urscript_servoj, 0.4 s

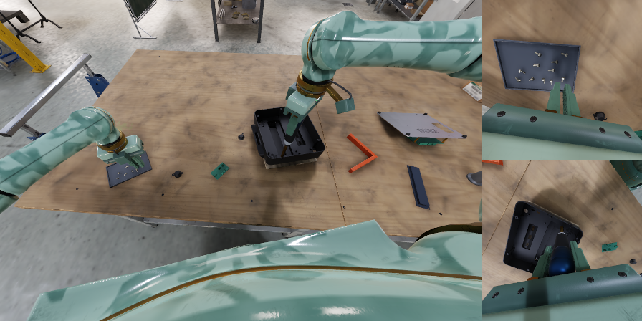R joints 108 53 -99 119 124 -102 59, 438 -225 195, 0 1 -100, -62 79 0, 34. L joints 62 49 -66 93 98 -104 -97, 504 296 34, 0 0 -100, 18 -98 0, 7. Torso joints 284. Base. Head -11 59. Camera 155 -13 542, 50 -10 -86, -19 -98 0
servoj([1.8787, 0.9270, -1.7348, 2.0722, 2.1715, -1.7845, 1.0282]) # right
rq_move(176) # right
servoj([1.0861, 0.8525, -1.1485, 1.6244, 1.7182, -1.8106, -1.6976]) # left
rq_move(238) # left
set_torso([0.284])
set_base([0.000, 0.000, 0.0000])
set_head([-0.1914, 1.0369])

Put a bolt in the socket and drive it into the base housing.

servoj([1.8521, 0.9247, -1.7372, 2.0672, 2.1387, -1.7663, 1.0187]) # right
rq_move(254) # right
rq_move(235) # left
set_base([0.000, 0.000, -0.0001])
set_head([-0.1923, 1.0344])
